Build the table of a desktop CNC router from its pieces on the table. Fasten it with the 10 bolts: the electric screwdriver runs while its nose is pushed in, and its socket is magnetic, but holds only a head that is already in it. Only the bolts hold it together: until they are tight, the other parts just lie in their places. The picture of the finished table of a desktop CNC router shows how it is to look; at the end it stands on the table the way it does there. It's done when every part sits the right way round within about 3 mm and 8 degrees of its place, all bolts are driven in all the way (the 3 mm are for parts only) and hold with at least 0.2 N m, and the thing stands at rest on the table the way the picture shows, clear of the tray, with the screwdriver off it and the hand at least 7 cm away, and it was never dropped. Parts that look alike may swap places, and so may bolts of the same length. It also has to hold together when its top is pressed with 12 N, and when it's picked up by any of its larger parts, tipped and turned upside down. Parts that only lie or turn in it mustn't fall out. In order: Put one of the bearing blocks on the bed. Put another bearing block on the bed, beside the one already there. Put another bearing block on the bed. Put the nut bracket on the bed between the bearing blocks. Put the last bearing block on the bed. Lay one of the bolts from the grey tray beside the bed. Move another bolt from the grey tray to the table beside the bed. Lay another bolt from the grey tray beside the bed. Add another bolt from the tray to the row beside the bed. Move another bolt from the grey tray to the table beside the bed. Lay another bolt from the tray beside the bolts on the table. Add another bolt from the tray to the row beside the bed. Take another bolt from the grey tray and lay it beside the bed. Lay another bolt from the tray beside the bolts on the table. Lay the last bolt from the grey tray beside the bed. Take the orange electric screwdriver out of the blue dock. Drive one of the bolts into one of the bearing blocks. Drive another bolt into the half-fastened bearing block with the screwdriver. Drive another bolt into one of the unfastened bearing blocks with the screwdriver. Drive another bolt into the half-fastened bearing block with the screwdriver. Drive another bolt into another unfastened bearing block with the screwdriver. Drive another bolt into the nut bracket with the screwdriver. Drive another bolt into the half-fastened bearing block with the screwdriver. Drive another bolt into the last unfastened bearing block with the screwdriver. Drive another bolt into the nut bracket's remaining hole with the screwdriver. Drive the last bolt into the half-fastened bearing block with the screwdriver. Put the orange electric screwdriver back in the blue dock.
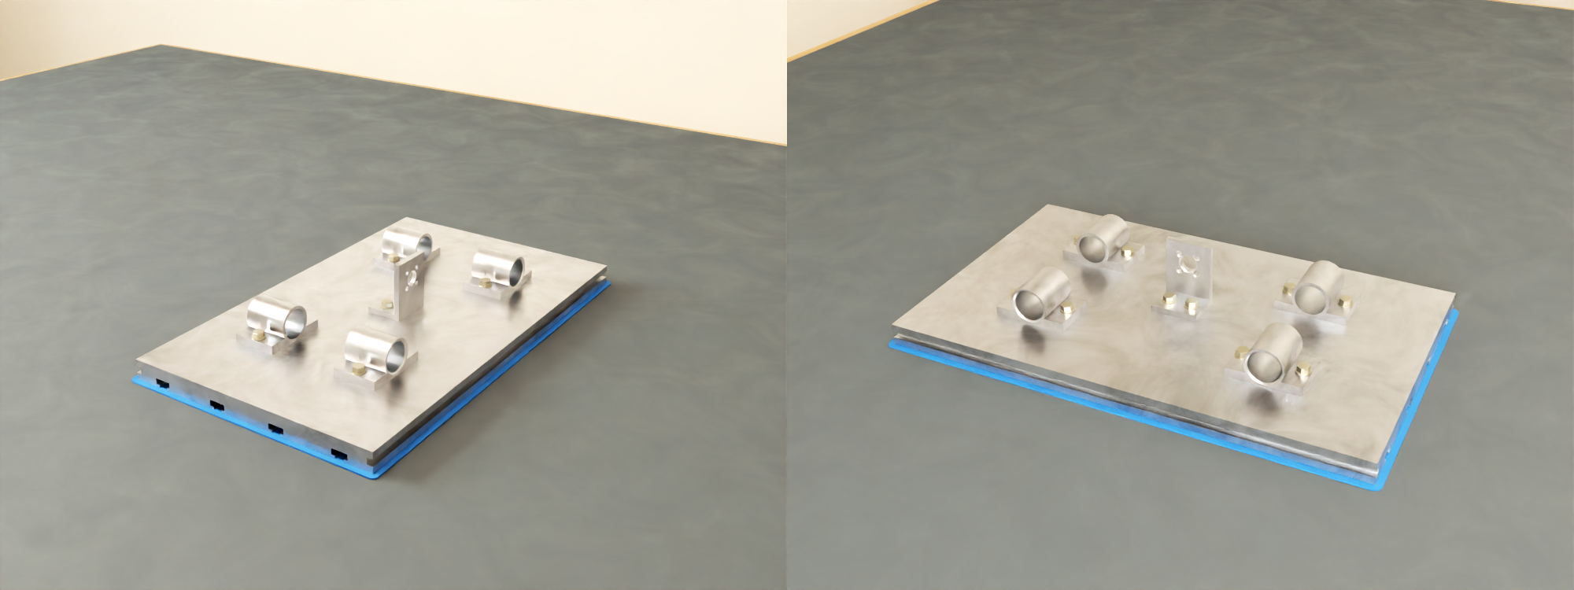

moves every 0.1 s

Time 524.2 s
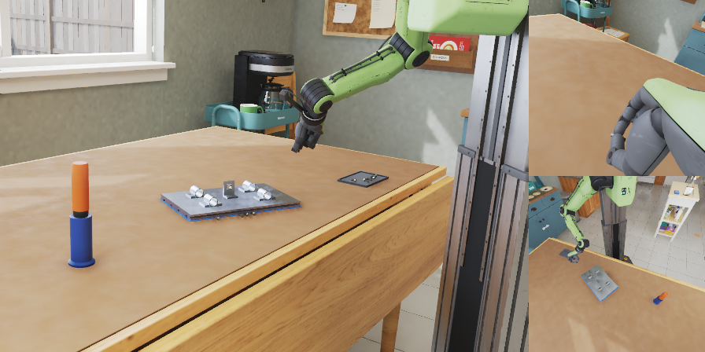C514 R528594674469594514536498593000t518539606i519552608m507545563r490543556e596519664

R468480463495498503500
R470480462494499503500
R471482461493501502500
R472485459492502502500
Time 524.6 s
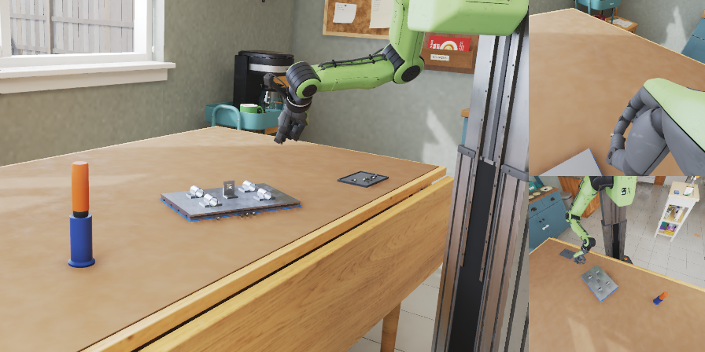C514 R513584655466594504534508594000t518539606i519552608m507545563r490543556e589528656

R474491458490505503500
R476498457489508502500
R478507458488510501500
R482516460488512499500
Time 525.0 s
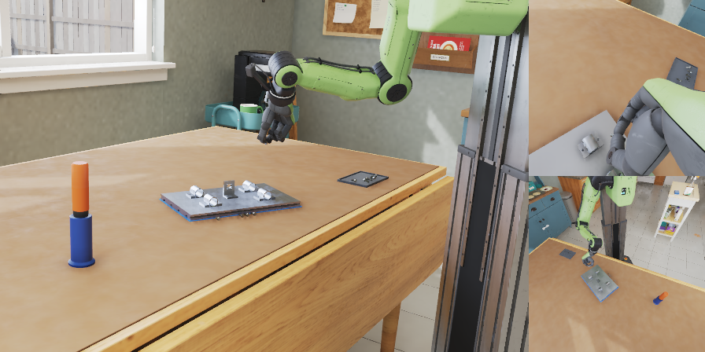C514 R503583637463593493544524587000t518539606i519552608m507545563r490543556e580540640

R487525464488514498500
R491531467490515497500
R497533469491515495500
R501533470493514494500
